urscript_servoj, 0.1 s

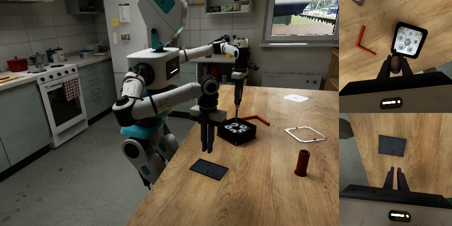R joints 64 70 -52 105 -95 105 -43, 422 -393 162, 0 0 -100, 96 -26 0, 12. L joints 103 27 -97 90 102 -90 47, 483 110 191, -1 0 -100, -26 -97 1, 29. Torso joints 324. Base. Camera 588 -1168 650, -35 85 -39, 93 36 -5
servoj([1.1083, 1.2195, -0.9045, 1.8307, -1.6615, 1.8306, -0.7572]) # right
rq_move(230) # right
servoj([1.7957, 0.4770, -1.6902, 1.5686, 1.7819, -1.5643, 0.8141]) # left
rq_move(197) # left
set_torso([0.324])
set_base([0.000, 0.000, 0.0000])

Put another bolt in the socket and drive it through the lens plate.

servoj([1.1090, 1.2178, -0.9048, 1.8286, -1.6621, 1.8316, -0.7578]) # right
servoj([1.7986, 0.4766, -1.6891, 1.5710, 1.7765, -1.5642, 0.8174]) # left
rq_move(255) # left
set_base([0.000, 0.000, -0.0004])
